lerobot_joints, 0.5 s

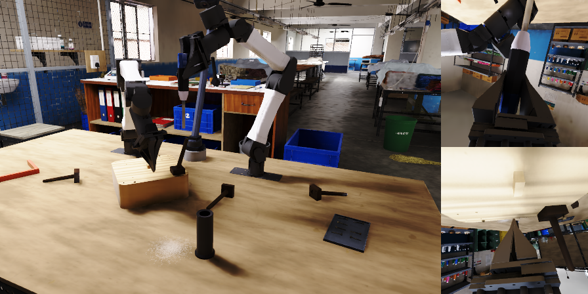R joints 45 25 84 34 80 -14, 398 63 864, 30 55 -78, -88 47 0, 0. L joints 43 -22 81 57 102 7, 297 119 1144, 78 -45 -43, 49 87 -2, 34. Camera 1135 604 1220, -88 -37 -30, -39 92 2
{"right_j1.pos": 44.7, "right_j2.pos": 24.8, "right_j3.pos": 83.8, "right_j4.pos": 34.0, "right_j5.pos": 79.5, "right_j6.pos": -13.7, "right_grip.pos": 0, "left_j1.pos": 42.9, "left_j2.pos": -22.3, "left_j3.pos": 80.9, "left_j4.pos": 57.1, "left_j5.pos": 101.5, "left_j6.pos": 6.7, "left_grip.pos": 45}

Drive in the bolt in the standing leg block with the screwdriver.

{"right_j1.pos": 44.7, "right_j2.pos": 24.8, "right_j3.pos": 83.9, "right_j4.pos": 34.0, "right_j5.pos": 79.5, "right_j6.pos": -13.7, "right_grip.pos": 0, "left_j1.pos": 36.9, "left_j2.pos": -27.1, "left_j3.pos": 105.6, "left_j4.pos": 37.4, "left_j5.pos": 91.8, "left_j6.pos": 2.4, "left_grip.pos": 32}
